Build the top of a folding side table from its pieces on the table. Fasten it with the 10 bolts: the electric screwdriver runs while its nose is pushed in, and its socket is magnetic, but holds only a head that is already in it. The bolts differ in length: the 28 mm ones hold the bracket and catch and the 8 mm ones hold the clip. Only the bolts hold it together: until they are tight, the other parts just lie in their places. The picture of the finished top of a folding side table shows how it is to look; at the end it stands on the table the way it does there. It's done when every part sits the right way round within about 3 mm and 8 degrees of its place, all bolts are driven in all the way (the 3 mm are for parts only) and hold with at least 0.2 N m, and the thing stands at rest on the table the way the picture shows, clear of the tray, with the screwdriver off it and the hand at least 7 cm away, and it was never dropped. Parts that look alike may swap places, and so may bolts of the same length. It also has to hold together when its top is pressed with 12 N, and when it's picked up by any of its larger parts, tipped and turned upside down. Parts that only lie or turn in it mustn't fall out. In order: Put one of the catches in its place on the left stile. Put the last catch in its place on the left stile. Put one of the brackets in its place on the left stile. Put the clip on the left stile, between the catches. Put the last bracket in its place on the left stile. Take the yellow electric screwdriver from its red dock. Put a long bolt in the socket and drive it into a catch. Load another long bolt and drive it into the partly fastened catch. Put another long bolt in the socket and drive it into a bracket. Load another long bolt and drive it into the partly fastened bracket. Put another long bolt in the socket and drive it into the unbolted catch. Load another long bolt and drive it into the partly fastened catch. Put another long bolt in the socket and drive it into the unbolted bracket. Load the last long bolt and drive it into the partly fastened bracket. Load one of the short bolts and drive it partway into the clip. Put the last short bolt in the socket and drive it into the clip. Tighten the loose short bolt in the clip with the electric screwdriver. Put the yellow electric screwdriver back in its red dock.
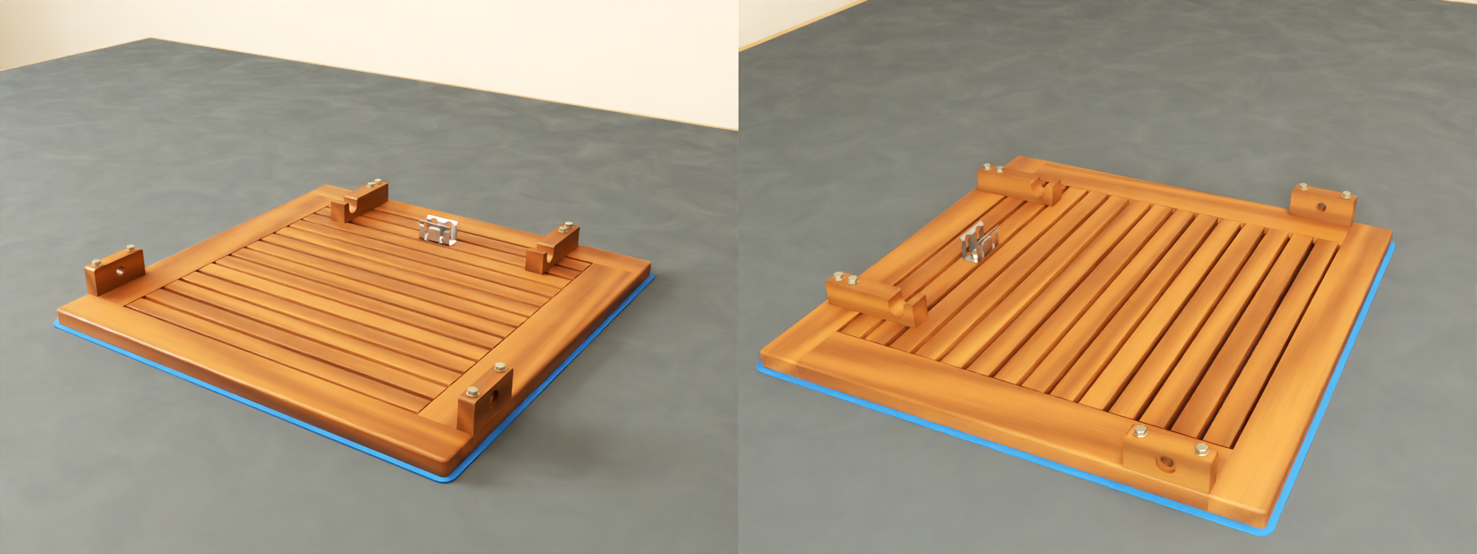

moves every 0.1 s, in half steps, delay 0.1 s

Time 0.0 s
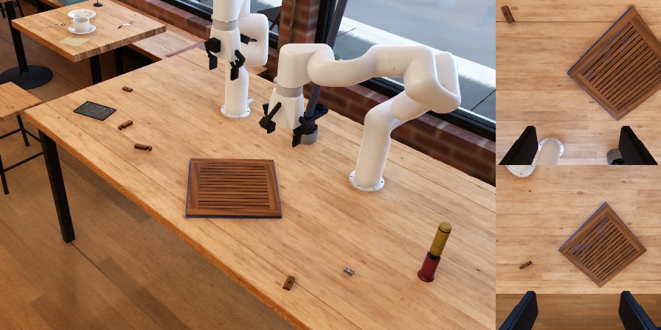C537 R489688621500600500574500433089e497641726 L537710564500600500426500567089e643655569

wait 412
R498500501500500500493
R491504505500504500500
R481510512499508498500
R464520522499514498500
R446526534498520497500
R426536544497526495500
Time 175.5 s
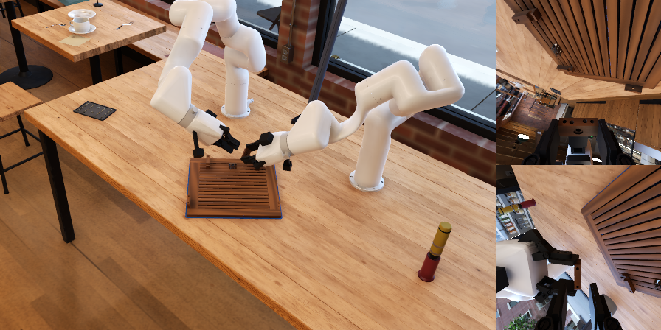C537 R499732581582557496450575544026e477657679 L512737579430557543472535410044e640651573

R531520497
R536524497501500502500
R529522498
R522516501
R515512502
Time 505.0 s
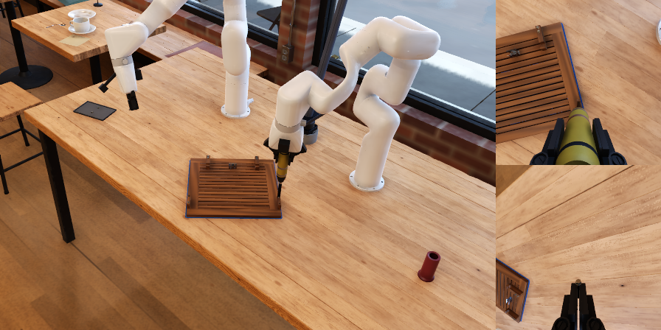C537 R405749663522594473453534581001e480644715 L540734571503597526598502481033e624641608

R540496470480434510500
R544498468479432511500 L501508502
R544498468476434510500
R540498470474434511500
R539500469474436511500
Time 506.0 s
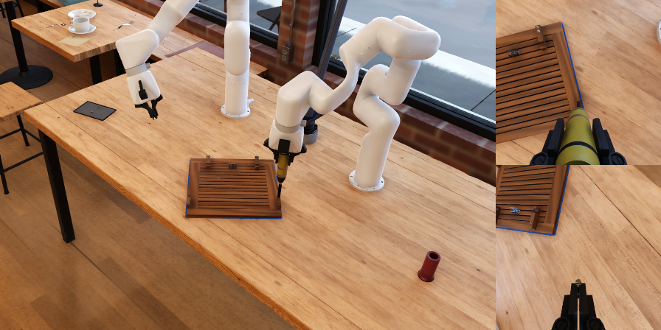C537 R427748647537587468409528470001e485642712 L540734571503597525598502481033e625641608

R540502470471442513500
R538504474472446512500
R533504477476454510500 L503508501
R526502481479464508500
R515500491485476507500
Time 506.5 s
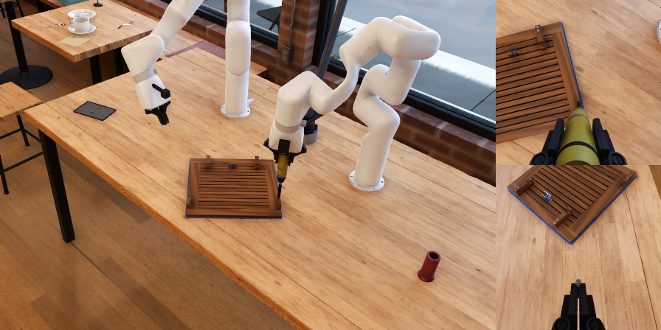C537 R436749640543584467432506427001e486642711 L540734571503597525598502481033e625641608

R510500494490486504500 L500508500
R504500495497494502500
L501508502
hold
L503508501
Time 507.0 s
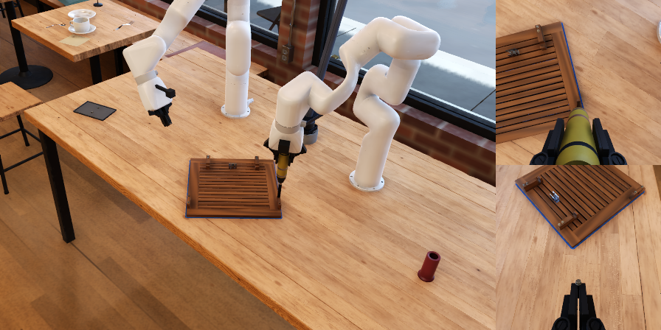C537 R438749639544583466439500421001e487642711 L540735571503597525598502481033e624641608

L501508502
L501510502
hold
hold
hold
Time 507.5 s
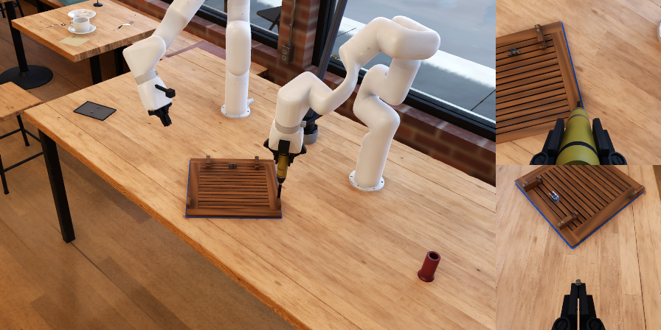C537 R438749639544583466439500421001e487642711 L540735571503597525598502481033e624641608

hold
hold
hold
hold
hold
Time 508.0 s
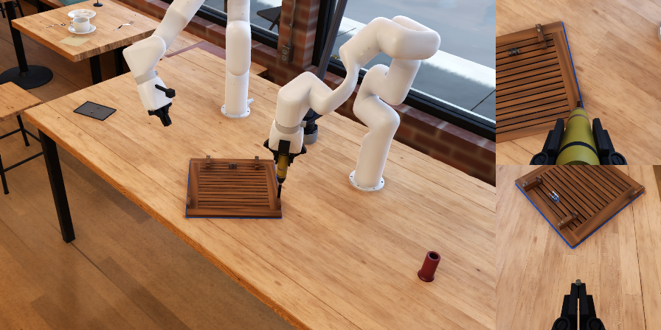C537 R438749639544583466439500421001e487642711 L540735571503597525598502481033e624641608

hold
hold
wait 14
L500500500
L500494500
L500490500
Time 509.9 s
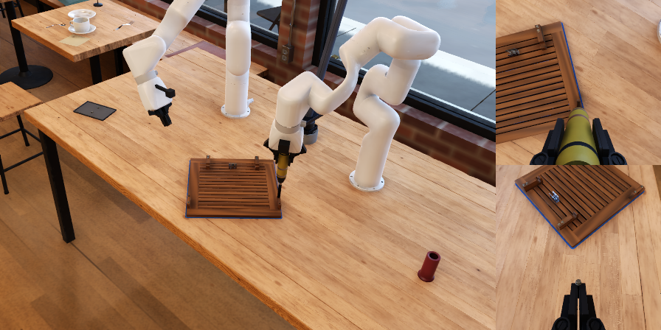C537 R438749639544583466439500421001e487642711 L540734571503597525598502481033e624641608

L500488500
L499480498
L499474498
L499476498
L499480498
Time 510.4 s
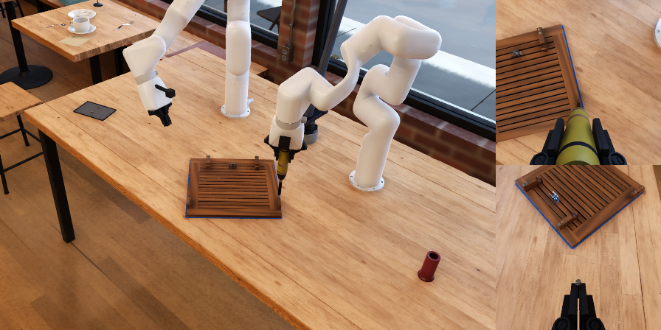C537 R438749639544583466439500421001e487642711 L540731571504597525598501481033e625641608

L497484499
hold
L500498500
hold
hold
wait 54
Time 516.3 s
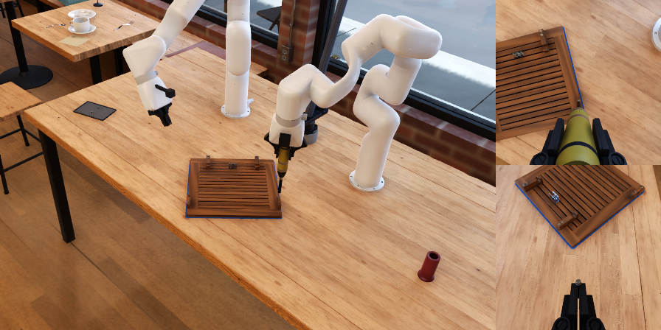C537 R438749639544583466439500421001e487642711 L540729571503597525598502481033e626641608

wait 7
L500492500
L498482501
L489468505501500502500
L476456515503500505500
L454456528509498511500
L432466542514496515500
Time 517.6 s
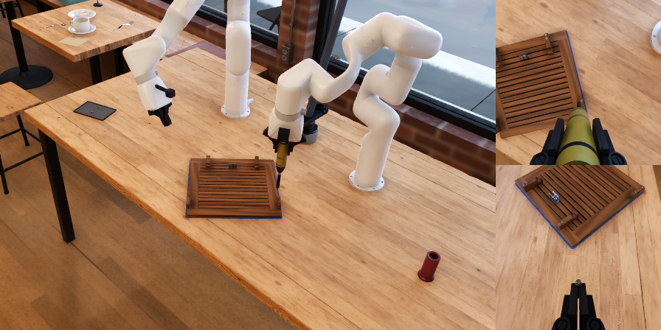C537 R438749639544583466439500421001e487642711 L538723572502596526598503481033e626641609

L415476553516496518500
L410478556517496520500
L407478555516496523500
L409482559518496522500
L410480563518496522500
